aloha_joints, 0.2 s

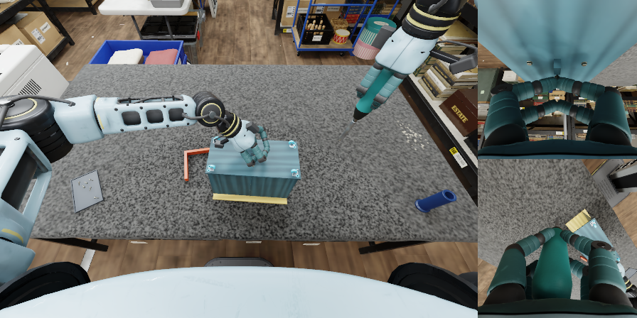R joints 103 61 -81 103 -80 107 88, 455 -285 1158, 2 0 -100, -71 70 -2, 6, tips 22 -11 128, 19 12 129, -19 4 126, -19 -8 127. L joints 82 29 -99 98 -76 40 55, 438 -78 969, -4 -67 -74, 100 -6 0, 0, tips 19 6 109, 19 -7 110, -19 -6 109, -19 6 109. Torso joints 754. Base. Head 0 58. Camera 124 -2 1439, 53 0 -85, 0 -100 0
[1.424, 0.499, -1.729, 1.710, -1.327, 0.707, 0.956, 0.00, 0.019, 0.006, 0.109, 0.019, -0.007, 0.110, -0.019, -0.006, 0.109, -0.019, 0.006, 0.109, 1.789, 1.073, -1.406, 1.805, -1.400, 1.874, 1.541, 0.06, 0.022, -0.011, 0.128, 0.019, 0.012, 0.129, -0.019, 0.004, 0.126, -0.019, -0.008, 0.127, 0.754, 0.000, 0.000, 0.000, 0.001, 1.013]

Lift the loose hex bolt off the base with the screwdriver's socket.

[1.418, 0.498, -1.732, 1.708, -1.331, 0.701, 0.954, 0.00, 0.019, 0.002, 0.107, 0.019, 0.000, 0.105, -0.019, 0.000, 0.105, -0.019, 0.000, 0.105, 1.791, 1.072, -1.405, 1.805, -1.399, 1.876, 1.542, 0.00, 0.018, 0.008, 0.118, 0.019, -0.020, 0.107, -0.019, -0.020, 0.109, -0.019, 0.018, 0.109, 0.754, 0.000, 0.000, 0.000, 0.000, 1.013]
